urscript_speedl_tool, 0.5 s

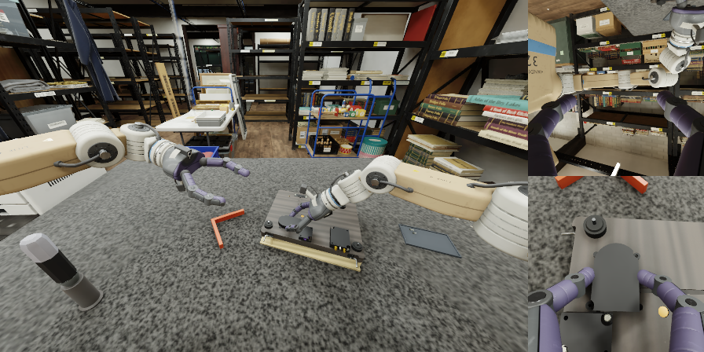R 91 434 428, -62 75 22, 32 -1 95, 43, tips 0 -30 146, 0 30 146. L -65 199 298, 91 26 -33, 34 0 94, 89, tips 0 53 146, 0 -52 147. Base. Head 0 31. Camera 1268, 0 51 86, 100 0 0

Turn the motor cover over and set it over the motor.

speedl(in_tool([-0.001, 0.000, 0.002, 0.00, 0.00, 0.00]), a=5) # right
rq_move(210) # right
set_thumb([0.000, 0.003, -0.001]) # right
set_index([0.000, 0.000, 0.002]) # right
speedl(in_tool([0.000, 0.000, 0.000, 0.00, 0.00, 0.00]), a=5) # left
rq_move(75) # left
set_thumb([0.000, 0.000, 0.000]) # left
set_index([0.000, 0.000, 0.000]) # left
set_base([0.000, 0.000, 0.000])
set_head([0.00, 0.00])
